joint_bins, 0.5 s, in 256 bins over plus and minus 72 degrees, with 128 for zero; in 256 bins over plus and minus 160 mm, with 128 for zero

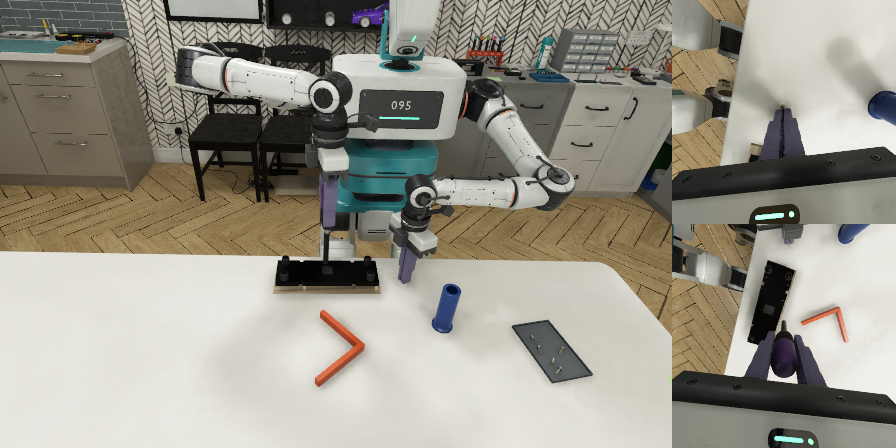R joints 120 44 -103 111 -67 90 -36, 402 -180 242, 0 0 -100, 98 18 0, 31. L joints 69 20 -89 111 70 -91 25, 345 27 12, 0 0 -100, 91 42 0, 3. Torso joints 315. Base. Camera 1098 -203 718, -81 5 -58, 3 100 4

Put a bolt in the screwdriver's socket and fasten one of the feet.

128 128 128 129 128 128 129 42 132 129 134 132 135 123 131 1 128 128 128 128
